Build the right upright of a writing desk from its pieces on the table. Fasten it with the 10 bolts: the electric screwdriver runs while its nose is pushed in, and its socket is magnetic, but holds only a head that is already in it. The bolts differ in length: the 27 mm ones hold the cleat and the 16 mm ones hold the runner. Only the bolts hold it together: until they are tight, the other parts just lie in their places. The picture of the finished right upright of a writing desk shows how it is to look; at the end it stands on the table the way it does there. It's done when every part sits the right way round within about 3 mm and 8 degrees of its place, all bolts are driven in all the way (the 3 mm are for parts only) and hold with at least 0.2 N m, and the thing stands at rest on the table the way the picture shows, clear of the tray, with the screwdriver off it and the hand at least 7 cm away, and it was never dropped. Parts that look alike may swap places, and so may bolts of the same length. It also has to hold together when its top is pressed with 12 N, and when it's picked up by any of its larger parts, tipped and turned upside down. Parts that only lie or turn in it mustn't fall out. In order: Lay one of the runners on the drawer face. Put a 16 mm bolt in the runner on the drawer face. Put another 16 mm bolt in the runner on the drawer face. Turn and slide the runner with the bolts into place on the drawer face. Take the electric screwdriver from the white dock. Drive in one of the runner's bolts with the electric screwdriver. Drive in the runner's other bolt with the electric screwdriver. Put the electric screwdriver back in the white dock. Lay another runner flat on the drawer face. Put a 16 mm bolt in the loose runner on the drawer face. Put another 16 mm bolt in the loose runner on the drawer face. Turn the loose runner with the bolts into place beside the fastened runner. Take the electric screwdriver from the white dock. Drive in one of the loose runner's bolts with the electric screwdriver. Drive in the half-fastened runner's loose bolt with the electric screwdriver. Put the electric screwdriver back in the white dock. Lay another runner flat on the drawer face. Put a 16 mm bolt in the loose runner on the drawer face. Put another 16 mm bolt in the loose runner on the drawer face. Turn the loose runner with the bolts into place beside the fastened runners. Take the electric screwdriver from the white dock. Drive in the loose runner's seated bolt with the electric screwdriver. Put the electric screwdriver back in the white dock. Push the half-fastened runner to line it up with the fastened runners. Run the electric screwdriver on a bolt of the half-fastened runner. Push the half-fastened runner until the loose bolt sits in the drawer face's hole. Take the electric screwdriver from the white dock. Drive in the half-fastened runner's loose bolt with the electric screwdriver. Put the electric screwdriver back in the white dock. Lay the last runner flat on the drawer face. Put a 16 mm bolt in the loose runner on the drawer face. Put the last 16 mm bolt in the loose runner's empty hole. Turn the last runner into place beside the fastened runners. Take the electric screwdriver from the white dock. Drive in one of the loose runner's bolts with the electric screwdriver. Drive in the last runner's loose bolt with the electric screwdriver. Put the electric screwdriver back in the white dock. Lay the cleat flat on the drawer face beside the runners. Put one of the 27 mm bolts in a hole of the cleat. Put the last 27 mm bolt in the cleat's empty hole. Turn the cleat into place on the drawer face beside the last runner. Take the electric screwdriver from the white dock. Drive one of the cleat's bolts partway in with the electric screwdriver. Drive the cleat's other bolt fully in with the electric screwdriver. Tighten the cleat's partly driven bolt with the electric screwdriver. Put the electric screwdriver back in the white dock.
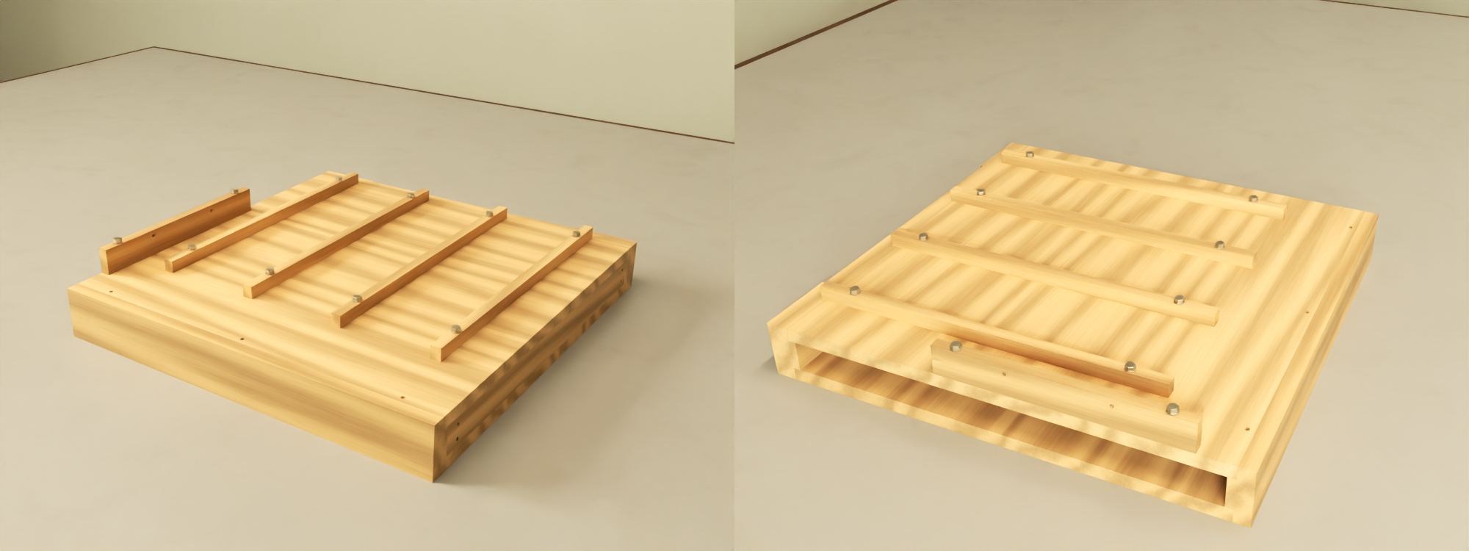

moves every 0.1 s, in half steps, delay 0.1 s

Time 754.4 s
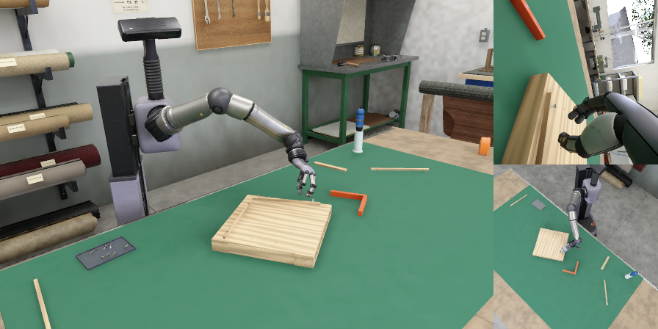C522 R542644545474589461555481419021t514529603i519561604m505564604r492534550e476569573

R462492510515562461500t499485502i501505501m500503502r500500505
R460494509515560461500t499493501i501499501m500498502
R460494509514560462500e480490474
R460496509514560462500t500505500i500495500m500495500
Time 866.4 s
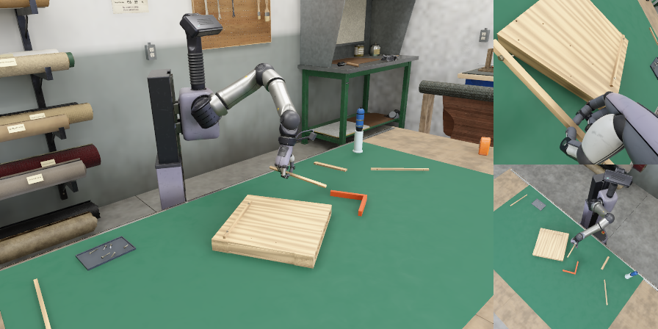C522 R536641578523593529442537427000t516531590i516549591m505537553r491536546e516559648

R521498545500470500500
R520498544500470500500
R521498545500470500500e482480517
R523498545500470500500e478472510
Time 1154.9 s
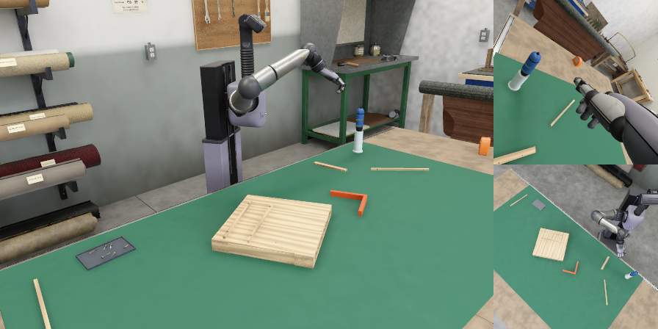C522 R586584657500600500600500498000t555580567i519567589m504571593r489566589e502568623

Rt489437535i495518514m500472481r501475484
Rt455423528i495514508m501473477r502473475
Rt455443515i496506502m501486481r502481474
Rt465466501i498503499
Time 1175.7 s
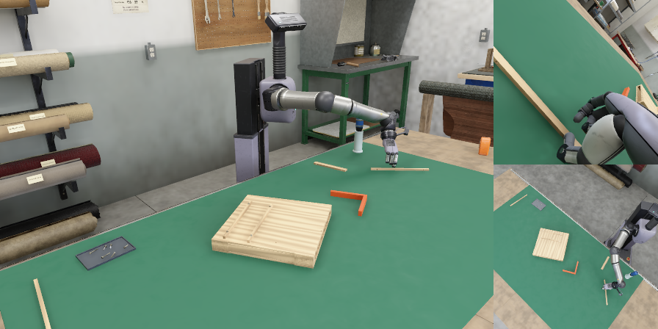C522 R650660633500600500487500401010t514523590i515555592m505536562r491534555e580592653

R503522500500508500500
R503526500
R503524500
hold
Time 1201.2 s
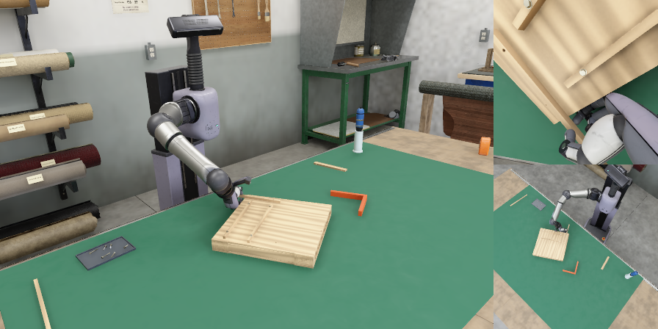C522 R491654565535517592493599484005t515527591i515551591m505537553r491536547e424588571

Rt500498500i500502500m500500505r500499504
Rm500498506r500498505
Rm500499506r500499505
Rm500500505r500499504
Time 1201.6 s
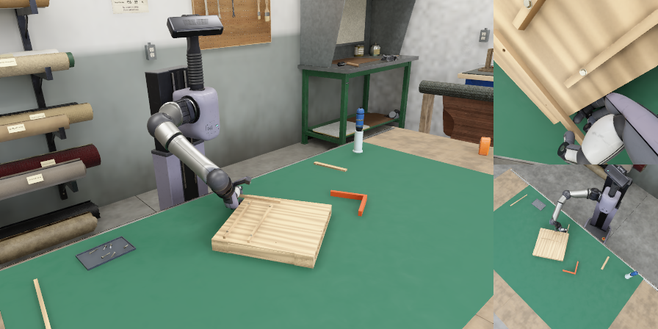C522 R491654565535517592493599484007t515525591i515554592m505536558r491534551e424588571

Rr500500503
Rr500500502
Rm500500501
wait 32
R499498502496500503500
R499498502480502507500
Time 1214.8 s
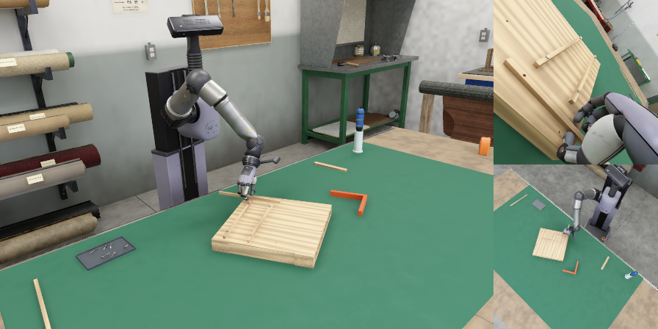C522 R497655560500600500457500410009t515524591i515555592m505536562r491534555e457556593

R500500500
R499502502t500503500i500497500
Rt500502499i500498499
Rt500505498i500496498m500500498r500500498
Rt500505498i500496498m500500497
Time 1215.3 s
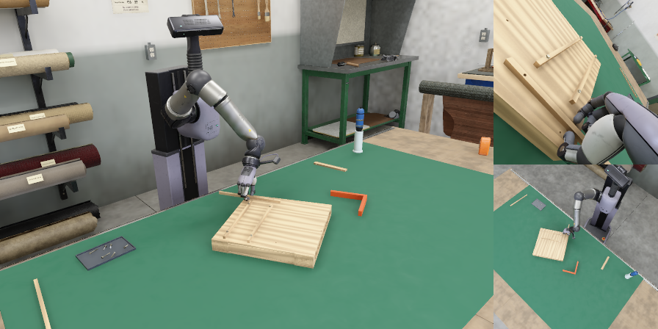C522 R497656559500600500457500410007t515525591i515553591m505536562r491534555e458556592

Rr500500497
R501500503i500498500m500500497
Rm500500497r500500498
Rt500501500i500498500r500500498
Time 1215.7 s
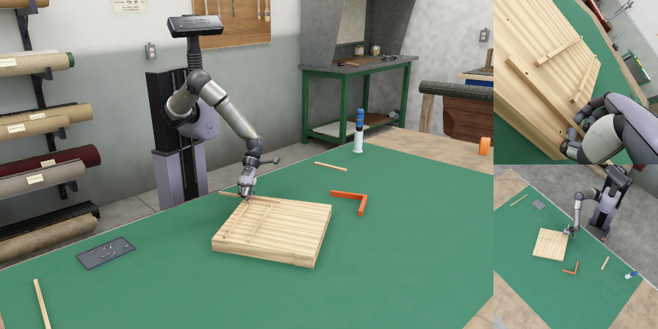C522 R497656560500600500457500410001t515530589i515550590m505536559r491534552e458556593

Rt500502500i500497500m500500497r500500498
R499500502r500500498
R499502502t500503499i500497499m500500498r500501498
Rt500502500i500498500m500501498
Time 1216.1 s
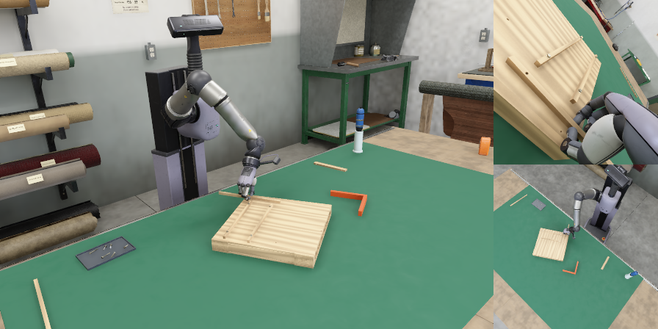C522 R497656560500600500457500410000t515531589i515548590m505537555r491534550e458556593

Rt500501500i500499500m500501499r500501499
Ri500500501m500500501r500501500
Rm500500503r500500502
R501500503t500503499i500498499m500500502r500500501
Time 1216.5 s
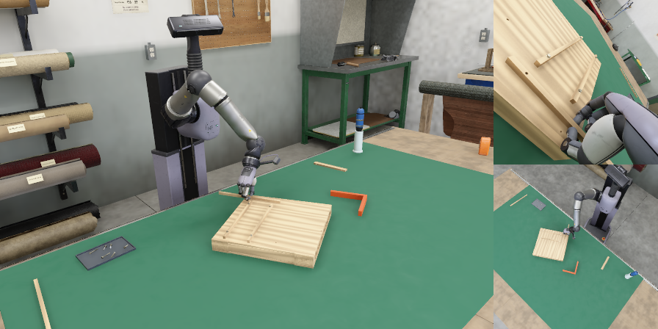C522 R497656560500600500457500410000t515531589i515548590m505537554r491535548e458556593

Ri500497499m500501500
Rt501504499m500500498r500501498
hold
Rm500500498
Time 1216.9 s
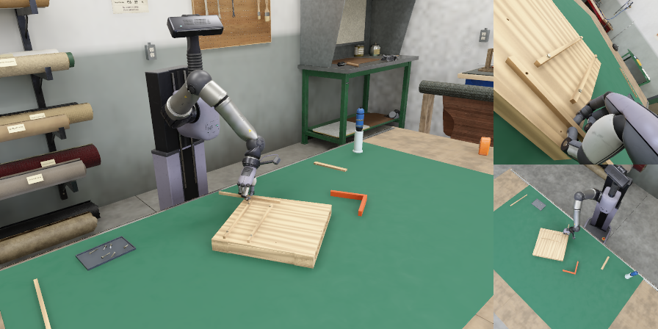C522 R497656560500600500457500410000t515531589i515548591m505538555r491535549e458556593

Ri501496499r500500499
hold
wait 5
Re638474684
hold
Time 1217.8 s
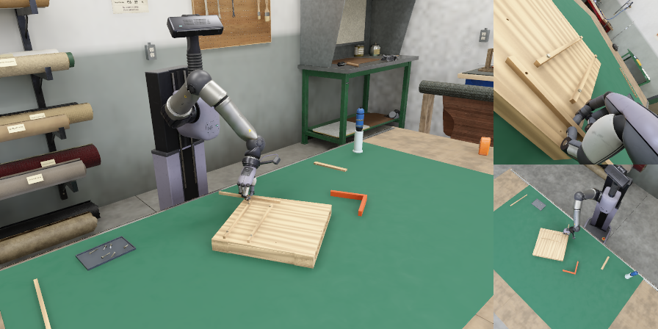C522 R497656560500600500457500410000t515531590i516548591m505538553r491536547e458556593

Rt500504499
hold
hold
hold
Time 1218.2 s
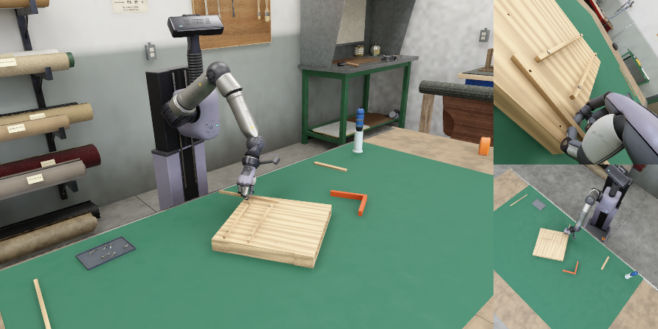C522 R497656561499600500457500410000t515531590i516548590m505538553r491536547e474553614

hold
hold
Ri500497498
hold
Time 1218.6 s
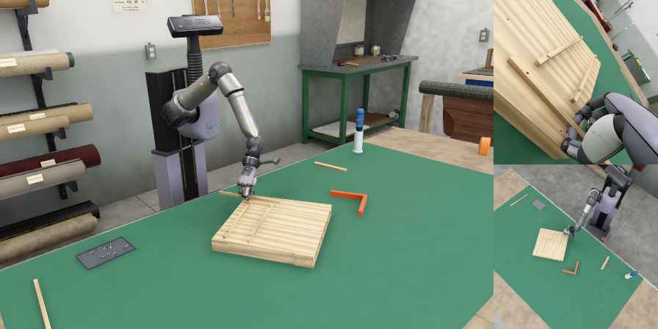C522 R497656560500600500457500410000t515531590i516547591m505538553r491536547e475553616

hold
R500500500
hold
hold
hold
hold
hold
hold
Ri501496498
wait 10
Rt501504499
hold
hold
hold
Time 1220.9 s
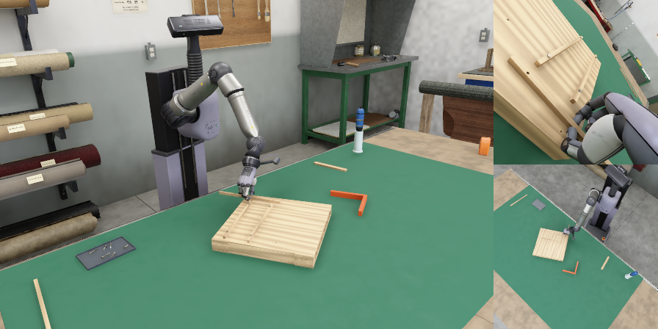C522 R497656560500600500457500410000t515531590i516548591m505538553r491536547e475553615

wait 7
R502492501
R504478500
R522474494500498500500
R545476488
R565486481500496500500
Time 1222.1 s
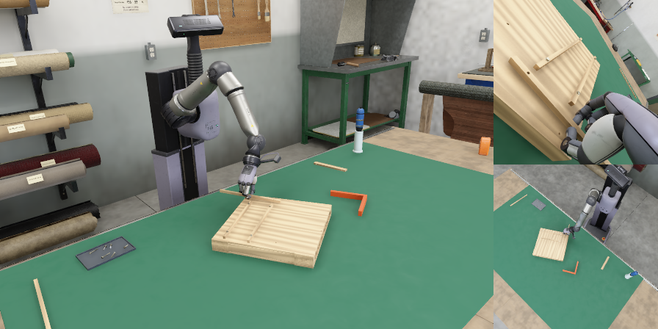C522 R498654559500600500457500410000t515532590i516548591m505538553r491536547e474552616

R577496476500496500500
R580498471500494500500
R580500471
R580500471501494498500
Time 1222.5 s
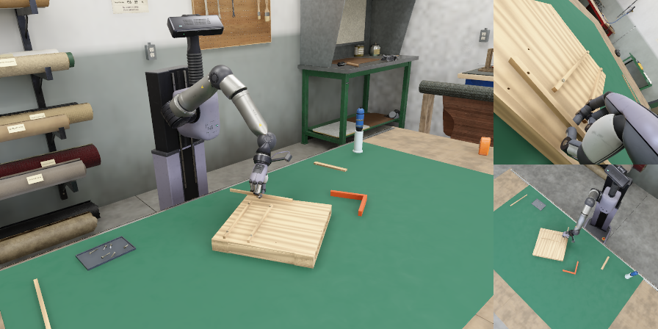C522 R509653556499600500459500409000t515532590i516548591m505538553r491536547e476556612

R581502474
R575502475499496497500
R564502478498496499500
R551500482498496499500
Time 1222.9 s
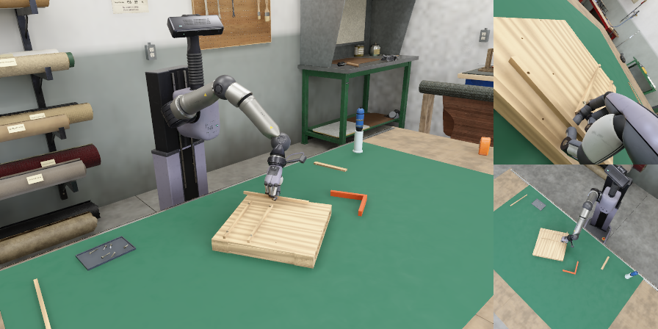C522 R522653551500600501461500408000t515532590i516548591m505538553r491536547e479565608

R539498487
R524498493
hold
hold
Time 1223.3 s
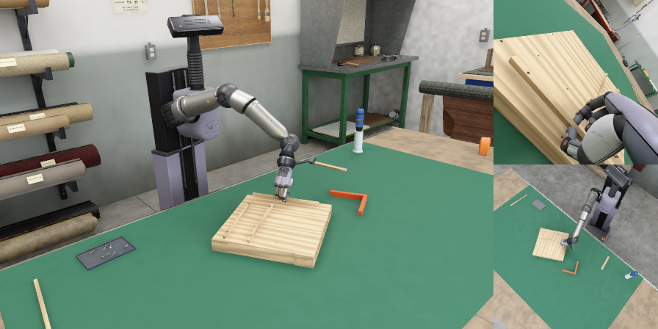C522 R529653548500600500463500407000t515532590i516548591m505538553r491536547e481572607

hold
hold
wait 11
Rt501503499
hold
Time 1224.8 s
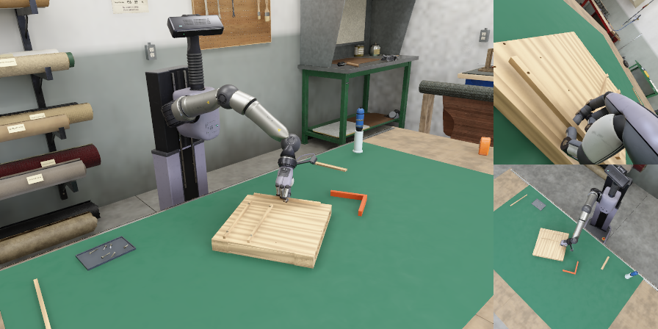C522 R530653548500600500463500407000t515532590i516548591m505538553r491536547e482572607

Rt501504498i500495497
hold
hold
hold
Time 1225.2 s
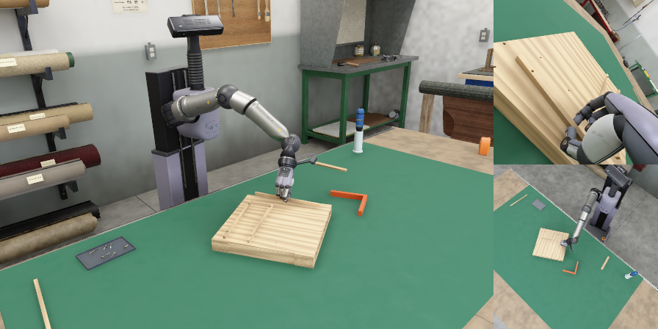C522 R530653548500600500463500407000t516531590i515548591m505538553r491536547e482572607

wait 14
Ri501495498
hold
hold
hold
hold
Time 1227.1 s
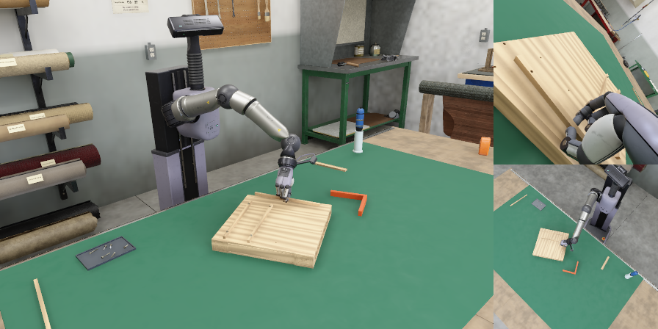C522 R530653548500600500463500407000t516531590i516547591m505538553r491536547e482572607

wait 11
Rt500504498
hold
hold
hold
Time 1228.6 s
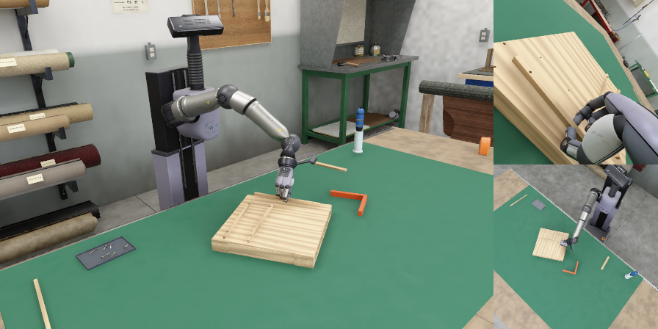C522 R530653548500600500463500407000t515531590i516547591m505538553r491536547e482572607

hold
R501504503500496500500
R501508503500494500500e497504494
R501514503
R499514502
Ri501495497
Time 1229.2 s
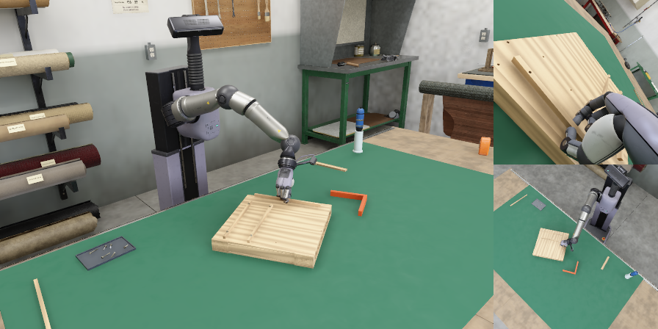C522 R530655548500600500465500406000t515531590i516547591m505538553r491536547e481573606

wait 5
Rt500503499i501496498
Ri501497498
Rm500500501
Rt500502499i500498499r500500501
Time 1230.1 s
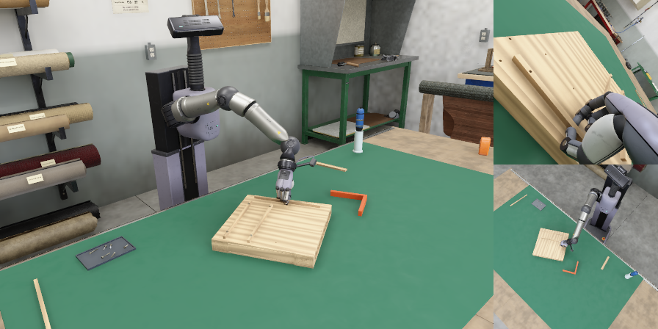C522 R530656548500600500465500406000t515531590i516547591m505538554r491536547e481574606

Rm500500502
Rt500501500i500499500m500500501
Rt500499500i501500500m500500499r500500499
Rt500498500i500502500r500500499
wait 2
Rt500499500i500501500
Rt500496500i500503500
Rt500495500
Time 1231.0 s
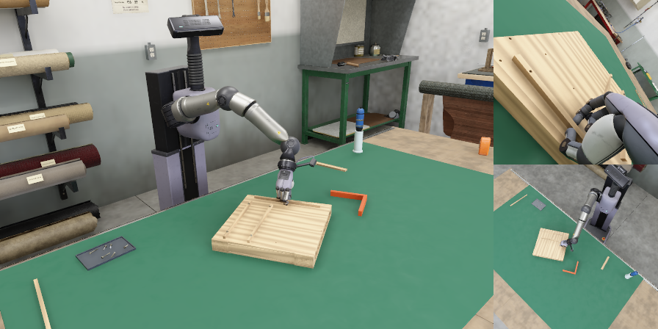C522 R530656548500600500465500406002t515529590i516550591m505537553r491536547e481574606

Rt500497500
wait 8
R499494502
R499484502
R499474502m500500502r500499502
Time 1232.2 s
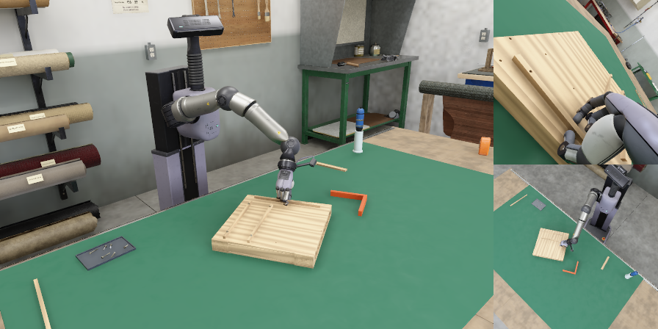C522 R530656548500600500465500406007t515526590i516552591m505537553r491536547e481574606

R501464503i499501500m500500505r500499504
R501466503m500499506r500498505
Ri499501501m500499506r500499505
R499486502r500499504
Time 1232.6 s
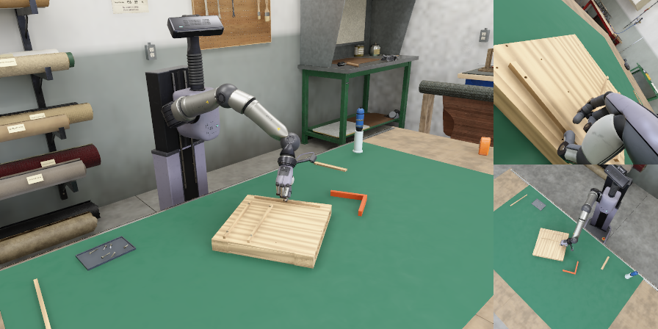C522 R530652548500600500465500406007t515525590i515553591m505537558r491534551e481571606

Rm500500503r500500503
Rt499500500
hold
hold
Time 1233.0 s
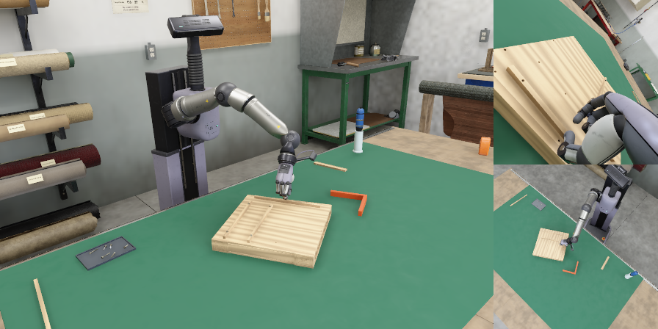C522 R530650548500600500465500406007t515525590i515553592m505536562r491534555e480570606

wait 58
E490499
E465497
E431494
E400492
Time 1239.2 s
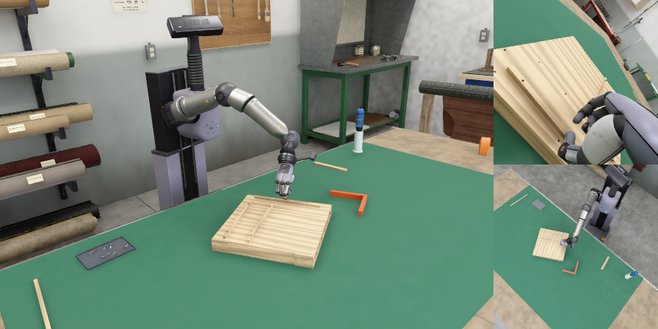C522 R530650548500600500465500406007t514525590i515553592m505536562r491534555e480570606

E381491
E379491
R500498502 E395492
E428494
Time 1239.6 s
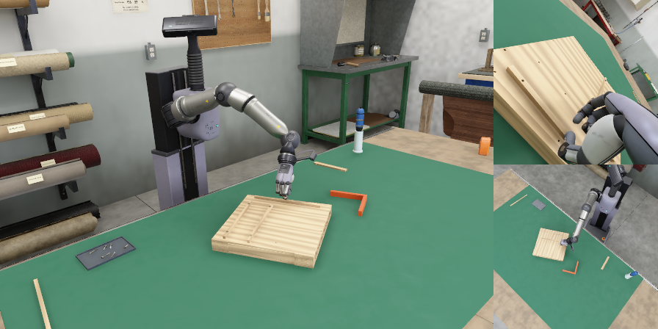C522 R530650548500600500465500406007t514525590i515553592m505536562r491534555e480570606

hold
hold
hold
hold
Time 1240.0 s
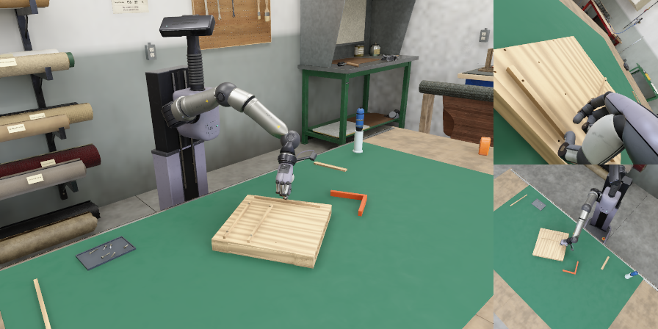C522 R530650548500600500465500406007t514525590i515553592m505536562r491534555e480570606

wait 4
Re492500484
Re481504466
Re471508452
Re466514447
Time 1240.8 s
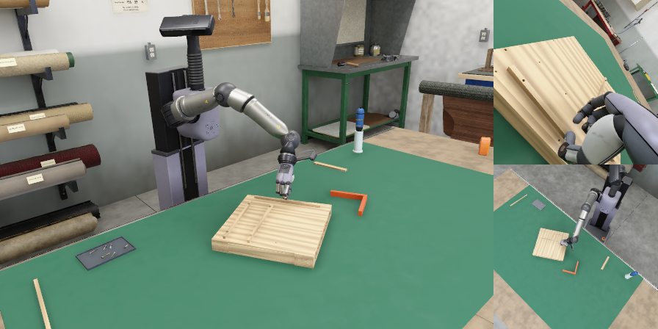C522 R530650548500600500465500406007t514525590i515553592m505536562r491534555e479570604

R500498502e465520445
Re463526445
Re464532449
Re465538451
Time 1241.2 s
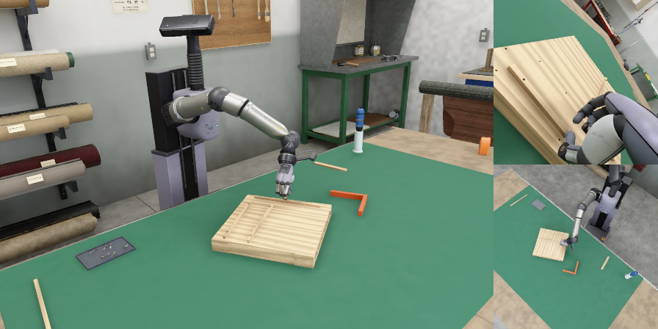C522 R530650548500600500465500406007t514525590i515553592m505536562r491534555e474573596

Re468542455
Re469546458
Re472550462
Re475552467
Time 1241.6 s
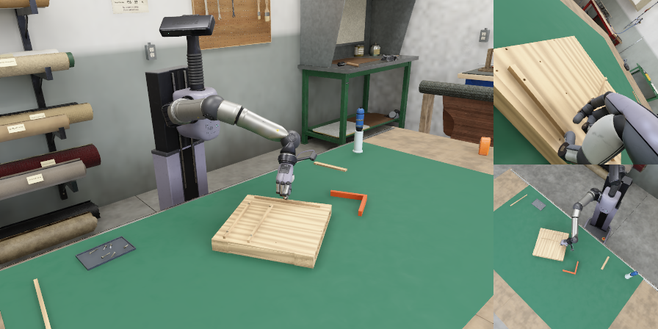C522 R530650548500600500465500406007t514525590i515553592m505536562r491534555e469579589

hold
hold
hold
hold
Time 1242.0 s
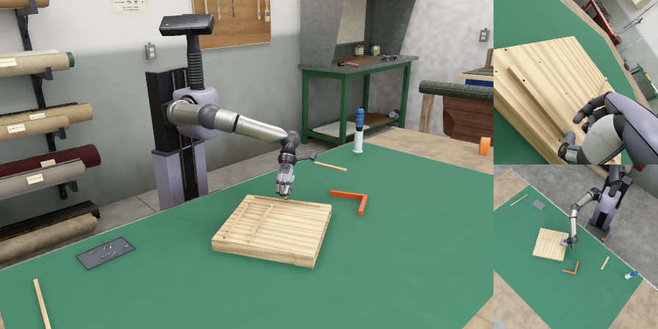C522 R530650548500600500465500406007t514525590i515553592m505536562r491534555e466585585

hold
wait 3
R494484501500498500500
R485458500500494500500
R460446496500484500500e438464468
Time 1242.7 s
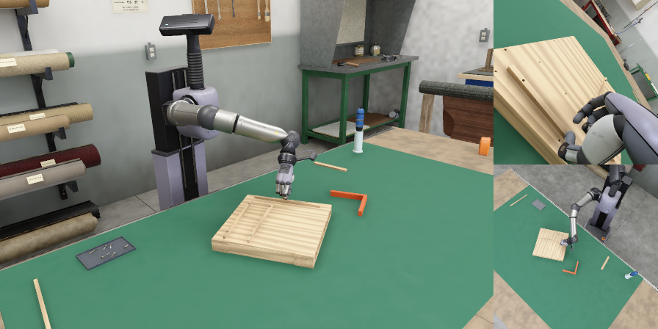C522 R530650548500600500465500406007t514525590i515553592m505536562r491534555e465585585

R422454493500468500500
R387470488500454500500
R366484485500444500500
R360492484500440500500i500499500
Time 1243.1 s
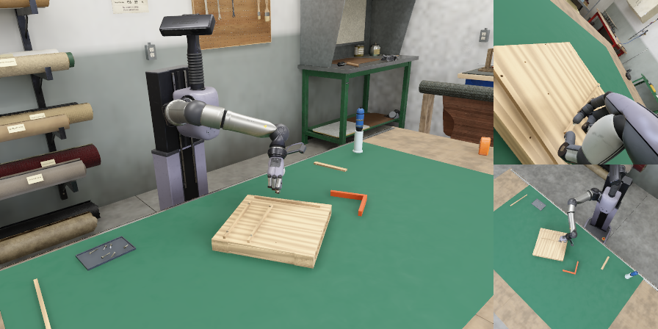C522 R520643546500600500479500402007t514525590i515553592m505536562r491534555e451579578

R358496487502440500500e301516475
R356498487502440501500t500501500i500498499
R354496488502440501500i500499500
R356496487500438500500i500498499
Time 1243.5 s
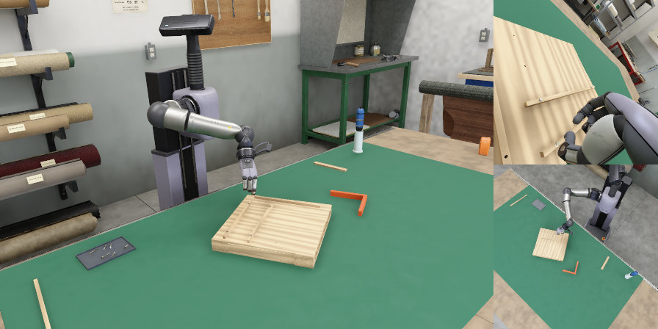C522 R498642543500600500511500401006t514525590i515553592m505536562r491534555e421579573

R358494487500438500500t501503499i501496499m500500499r500500499
R358496487500438500500t501506498i501494497m500500497r500500497
R358496487500440500500t501506498i501494498
R356498487500440500500t499499501i499503501m500500501r500500501
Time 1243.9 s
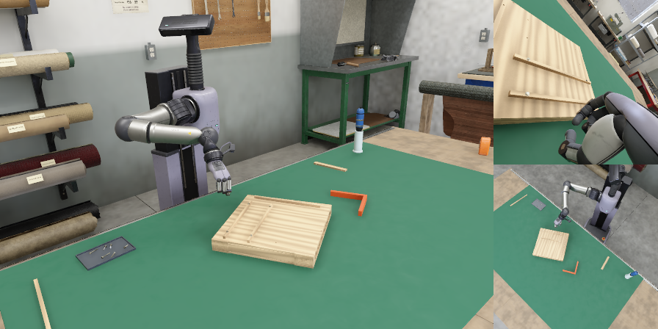C522 R475641541500600500543500410002t515528589i516549590m506536561r491534554e391593580

R356498485498440500500t499497502
R356498485498438500500
R356498485498438500500r500500501
R353498484500438502500
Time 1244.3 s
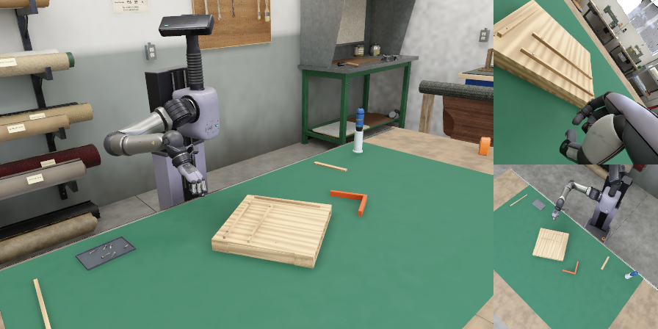C522 R452641538500600500570500428003t514528590i515551591m506536562r491534555e374611595

R355496482500438502500
R363496482500440500500i500499500
R376496484498446500500
R406498489498458500500
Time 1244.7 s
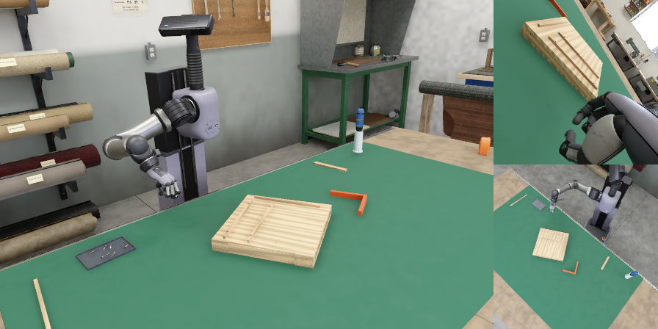C522 R429640535500600501589500455004t514527591i515552591m506536562r491534555e370616603

R443498494498474500500
hold
hold
hold
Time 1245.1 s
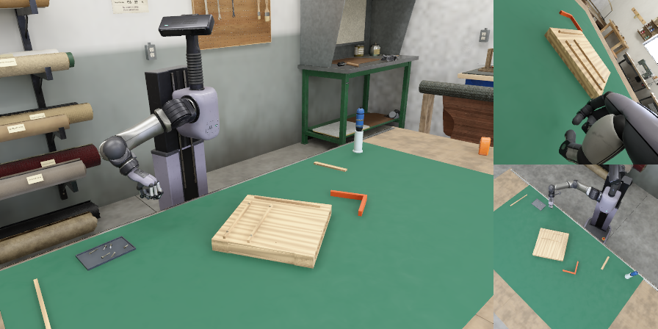C522 R417640534500600500596499472004t514527591i515551591m506536562r491534555e369616604

hold
R502500501
B500499500
B499492500
B498482500
